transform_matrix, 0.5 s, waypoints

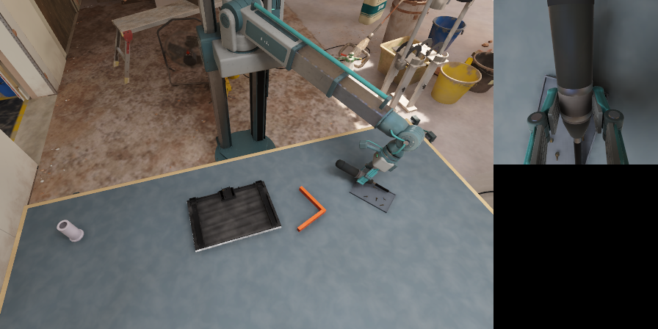R 719 286 53, -10 -37 -92, -79 59 -15, 34. Base. Camera 1177 -277 909, -59 14 -79, 27 96 -3
matrix: -0.600 -0.794 -0.097 0.719 -0.719 0.589 -0.368 0.286 0.350 -0.151 -0.925 0.053; gripper: 0.034
base: 0.000 0.000 0.000

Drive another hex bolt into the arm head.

matrix: -0.632 -0.764 -0.131 0.726 -0.689 0.631 -0.356 0.278 0.355 -0.134 -0.925 0.072; gripper: 0.000
